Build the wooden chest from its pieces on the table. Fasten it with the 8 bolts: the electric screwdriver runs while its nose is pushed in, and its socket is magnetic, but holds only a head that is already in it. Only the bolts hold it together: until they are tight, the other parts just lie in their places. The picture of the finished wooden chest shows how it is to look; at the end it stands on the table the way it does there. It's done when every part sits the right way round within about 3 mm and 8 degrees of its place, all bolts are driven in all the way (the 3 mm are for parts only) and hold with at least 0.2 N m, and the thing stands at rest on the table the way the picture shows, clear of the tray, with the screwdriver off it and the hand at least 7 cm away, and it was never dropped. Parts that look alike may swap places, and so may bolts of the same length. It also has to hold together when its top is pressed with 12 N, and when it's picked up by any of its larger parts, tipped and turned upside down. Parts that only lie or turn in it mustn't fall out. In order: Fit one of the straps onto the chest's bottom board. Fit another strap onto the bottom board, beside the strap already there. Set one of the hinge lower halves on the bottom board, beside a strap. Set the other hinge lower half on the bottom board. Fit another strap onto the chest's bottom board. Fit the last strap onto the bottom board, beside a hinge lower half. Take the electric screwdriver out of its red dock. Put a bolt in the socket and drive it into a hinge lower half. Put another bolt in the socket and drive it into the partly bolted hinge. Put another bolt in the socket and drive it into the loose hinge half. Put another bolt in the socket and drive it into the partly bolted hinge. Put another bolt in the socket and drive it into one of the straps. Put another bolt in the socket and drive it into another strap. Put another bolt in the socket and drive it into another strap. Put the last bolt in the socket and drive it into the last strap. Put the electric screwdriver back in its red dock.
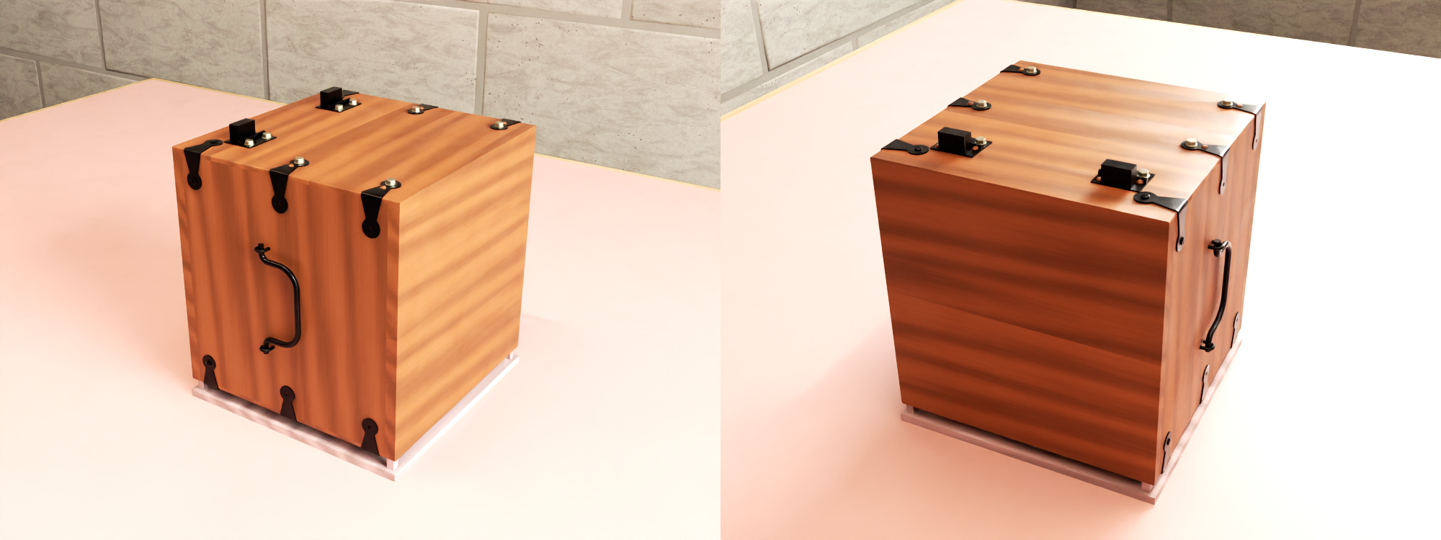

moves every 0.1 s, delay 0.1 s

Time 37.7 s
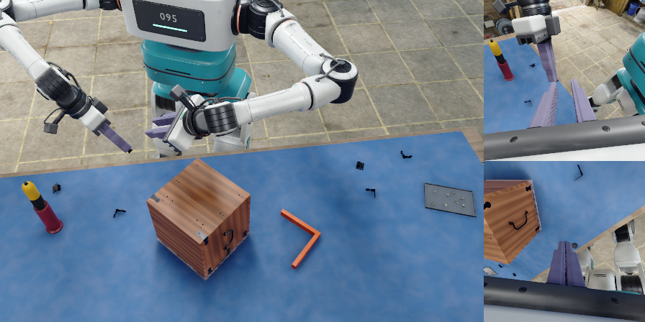C552 R420721439548588507436529571001e341654491 L440700434430556544534472590025e554664439

R516464502492483482500e494510506 L484514510510495501500
R512472501493487485500 L491506505
R509480501494492490500 L496503503
R506489501497495494500 L497502502
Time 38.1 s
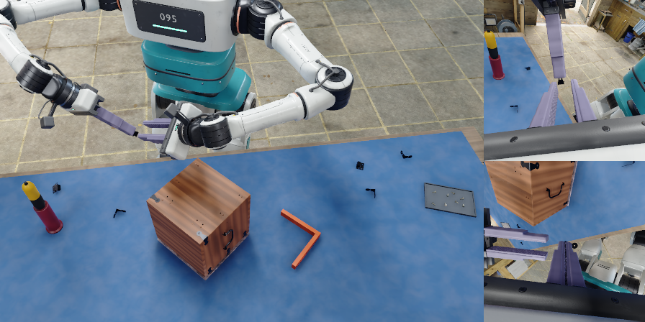C552 R426707439566574510432553551001e338659494 L434705437426549546528461588025e553669438

R503495500
R501499500500499499500 L500500500
hold
hold
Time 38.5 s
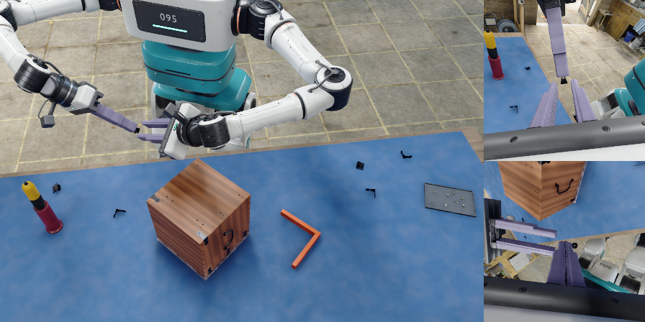C552 R428705440569572511433557547001e338660494 L434705438426549546528461588025e552669438

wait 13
L499501501
L498502501
L496503503
L493505504
